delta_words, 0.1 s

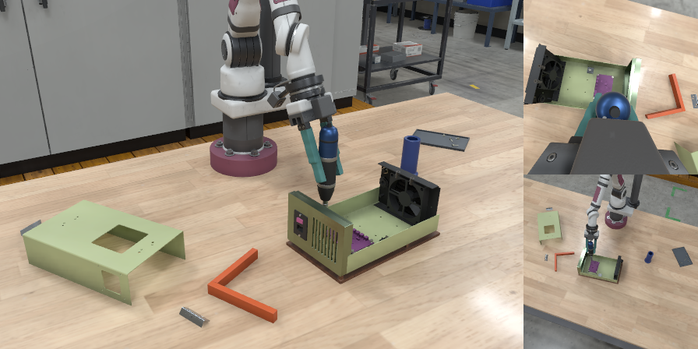R 120 428 884, 27 91 -32, -77 1 -64, 33. Camera 583, 0 44 90, 100 0 0

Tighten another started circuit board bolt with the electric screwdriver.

R down 4 tipaway 0 close 33
